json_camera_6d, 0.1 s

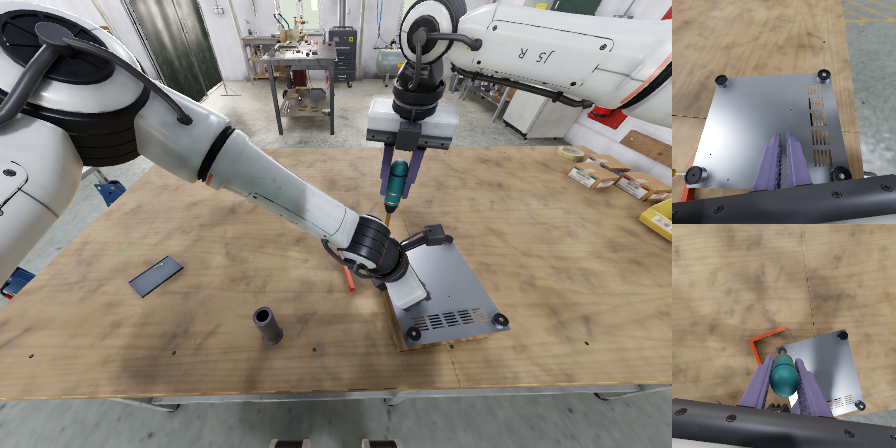R 122 -72 467, 4 61 79, 96 19 -19, 33. L 185 143 488, 57 46 68, 27 68 -68, 9. Base. Head 0 45. Camera 553, 0 -71 -71
{"right": {"position": [0.122, -0.072, 0.467], "rotation": [0.261, -0.774, 0.578, 0.965, 0.186, -0.186], "gripper": 0.033}, "left": {"position": [0.185, 0.143, 0.488], "rotation": [0.779, -0.569, -0.265, 0.266, 0.682, -0.681], "gripper": 0.009}, "base": [0.000, 0.000, 0.000], "head": [0.000, 0.787]}

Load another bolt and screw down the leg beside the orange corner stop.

{"right": {"position": [0.121, -0.068, 0.466], "rotation": [0.260, -0.774, 0.577, 0.965, 0.186, -0.187], "gripper": 0.000}, "left": {"position": [0.185, 0.148, 0.493], "rotation": [0.778, -0.568, -0.267, 0.266, 0.683, -0.680], "gripper": 0.010}, "base": [0.000, 0.000, 0.000], "head": [0.000, 0.786]}
